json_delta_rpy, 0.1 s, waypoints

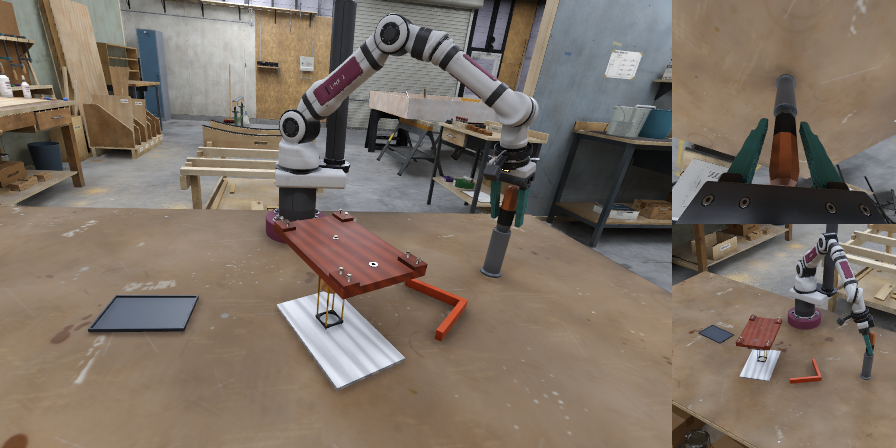R 237 458 147, -17 29 -94, -88 -47 1, 46. Camera 910 -54 407, -91 16 -38, 15 99 7

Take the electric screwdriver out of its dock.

{"arm": {"position": {"x": -0.6, "y": 1.0, "z": 0.6}, "rotation": {"roll": 0.1, "pitch": -0.6, "yaw": -0.7}, "grip": 0.08}}
